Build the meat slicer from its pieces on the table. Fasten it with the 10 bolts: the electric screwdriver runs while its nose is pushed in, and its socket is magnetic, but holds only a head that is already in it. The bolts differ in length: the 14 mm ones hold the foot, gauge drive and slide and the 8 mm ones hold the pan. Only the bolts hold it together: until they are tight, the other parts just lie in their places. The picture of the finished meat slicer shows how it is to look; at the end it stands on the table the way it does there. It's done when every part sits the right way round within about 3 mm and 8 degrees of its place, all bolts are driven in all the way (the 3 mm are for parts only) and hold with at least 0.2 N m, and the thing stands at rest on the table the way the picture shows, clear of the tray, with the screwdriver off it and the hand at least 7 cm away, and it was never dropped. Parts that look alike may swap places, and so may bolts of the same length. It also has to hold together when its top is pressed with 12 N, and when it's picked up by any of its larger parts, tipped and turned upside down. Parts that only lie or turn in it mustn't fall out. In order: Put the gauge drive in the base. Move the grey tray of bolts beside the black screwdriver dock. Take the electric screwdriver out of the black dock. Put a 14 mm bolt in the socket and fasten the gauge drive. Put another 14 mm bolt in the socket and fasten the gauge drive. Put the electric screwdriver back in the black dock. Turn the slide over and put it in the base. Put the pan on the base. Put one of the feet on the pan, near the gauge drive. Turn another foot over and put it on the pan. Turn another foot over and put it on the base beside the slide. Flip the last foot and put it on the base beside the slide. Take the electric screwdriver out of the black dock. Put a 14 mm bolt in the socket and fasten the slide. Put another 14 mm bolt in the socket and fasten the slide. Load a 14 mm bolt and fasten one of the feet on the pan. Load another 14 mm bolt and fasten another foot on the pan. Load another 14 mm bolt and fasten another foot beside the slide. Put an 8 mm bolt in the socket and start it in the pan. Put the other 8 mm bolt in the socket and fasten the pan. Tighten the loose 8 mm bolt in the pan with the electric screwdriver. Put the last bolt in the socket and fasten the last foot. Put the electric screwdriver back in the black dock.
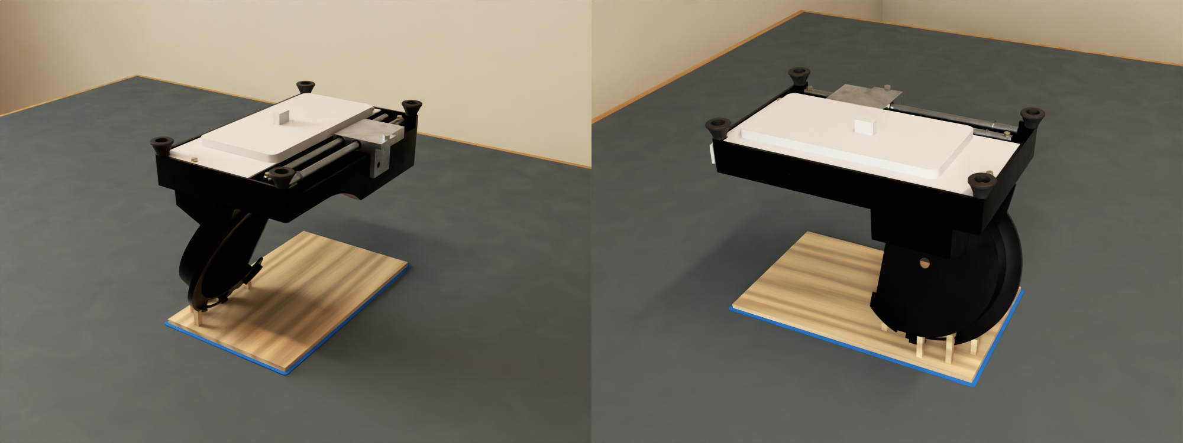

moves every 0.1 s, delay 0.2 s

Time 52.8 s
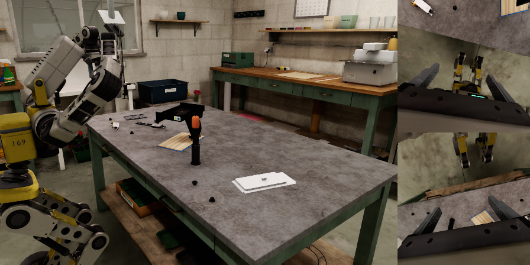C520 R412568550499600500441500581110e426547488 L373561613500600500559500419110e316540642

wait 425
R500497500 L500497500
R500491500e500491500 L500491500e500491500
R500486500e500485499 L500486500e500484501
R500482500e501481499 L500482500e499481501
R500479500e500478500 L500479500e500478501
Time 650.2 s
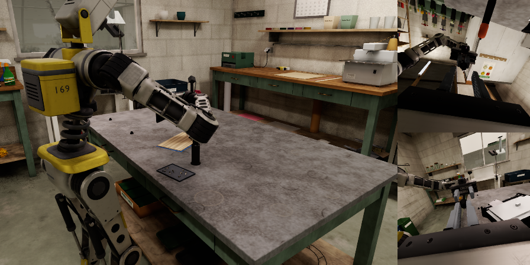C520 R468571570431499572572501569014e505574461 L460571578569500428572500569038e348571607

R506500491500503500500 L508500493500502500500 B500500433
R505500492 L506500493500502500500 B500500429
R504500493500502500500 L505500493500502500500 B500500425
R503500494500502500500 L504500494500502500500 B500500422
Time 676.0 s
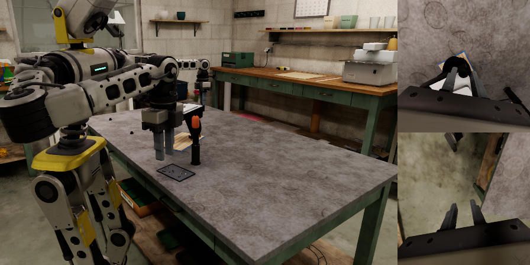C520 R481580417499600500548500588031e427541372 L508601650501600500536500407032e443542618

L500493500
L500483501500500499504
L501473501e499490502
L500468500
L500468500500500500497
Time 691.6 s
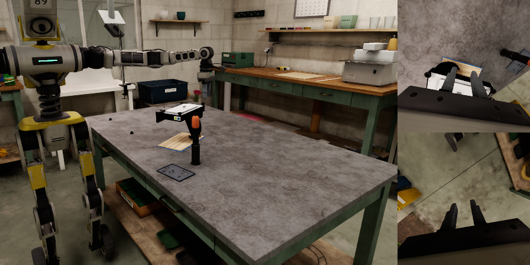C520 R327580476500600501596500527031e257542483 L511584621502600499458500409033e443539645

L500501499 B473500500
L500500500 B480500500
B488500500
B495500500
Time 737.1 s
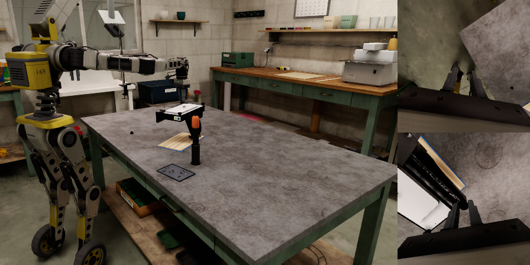C520 R478600667500600501447500585022e439543606 L299580729500600500599500487030e231540712

hold
hold
L500500500
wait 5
R500501500
R500501500500499500514
R500500500500500500510
R500500501500500500500
hold
R500499500
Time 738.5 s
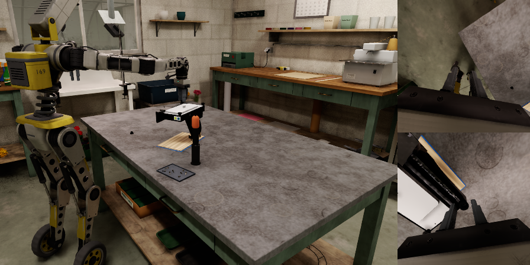C520 R478600667500600501447500585032e439543606 L299580729500600500599500487030e231540712

R500496500
R500490500
R500479500500500500504
R500470500
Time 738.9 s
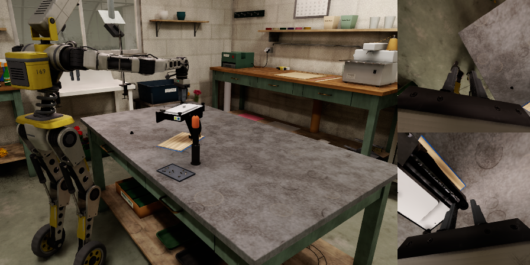C520 R478599667500600501446500584032e439543606 L299580729500600500599500487030e231540712

R500467500500500500497
R500472500
R500486500
R500497501
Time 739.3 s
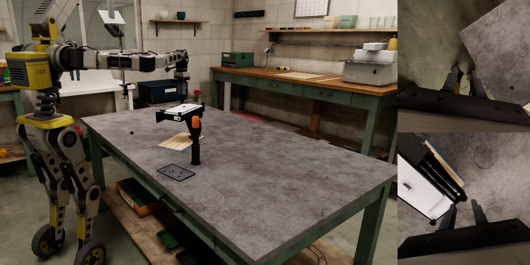C520 R478587667501600501446500584033e439539606 L299580729500600500599500487030e231540712

hold
R500500500
hold
hold
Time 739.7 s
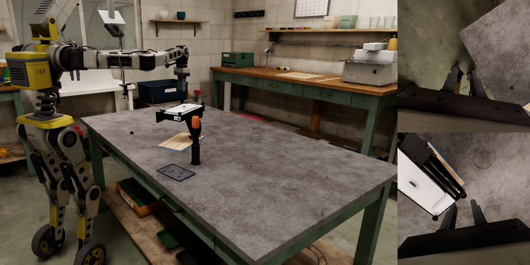C520 R478584667500600501446500584033e439538607 L299580729500600500599500487030e231540712

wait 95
R501500498 L501500500 B500500496
R503500492500501500500 L505500500500501500500 B500500485
R506500482500503500500 L513500501500503500500 B500500472
R508500473500505500500 L520500500500505500500 B500500459
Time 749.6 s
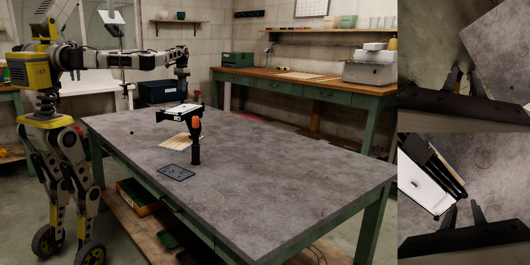C520 R479584665501600501447500585033e439538606 L301580729500600499599500486030e231540712

R508501469500506500500 L522500499501505500500 B500500449
R506501469500505501500 L521499499501505500500 B500500440
R503500473500504501500 L518499498500505500500 B500500433
R501500477500504500500 L515500497500504500500 B500500428
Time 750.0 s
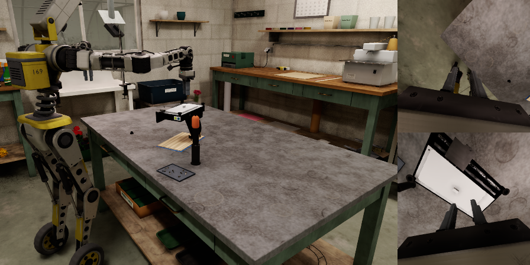C520 R487584630501600500466500594033e437538582 L325580729500600500594500466030e251541723

R500500482 L511500497500503500500 B500500426
R499500489500501500500 L507500498 B500500427
L502500499 B500500430
R500499504 L497500501 B500500435
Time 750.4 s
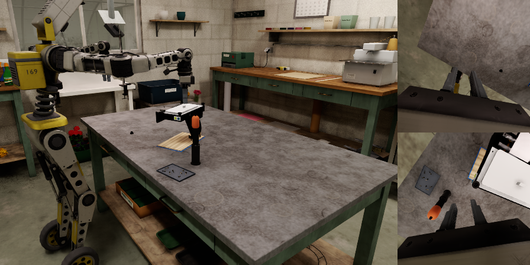C520 R485584581501600500492500600033e425538548 L357580720499600500581500441030e284541734

R502499510500499500500 L494500504500498499500 B500500443
R505499516500497500500 L490500506500497499500 B500500453
R507500522500496500500 L487500508500496500500 B500500464
R509500526500496500500 L485500510500496500500 B500500476
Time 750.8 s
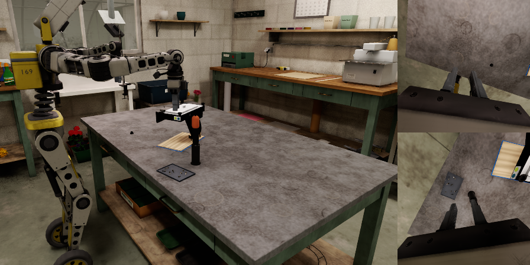C520 R477584551501600500510499599033e411538527 L375580710500600500570500428030e308541737

R511500530500495500500 L482500512500495500500 B500500489
R511500531500495500500 L481501512500495500500
R508500527499496500500 L484501510500496500500
R505500517499497500500 L490500506500497500500
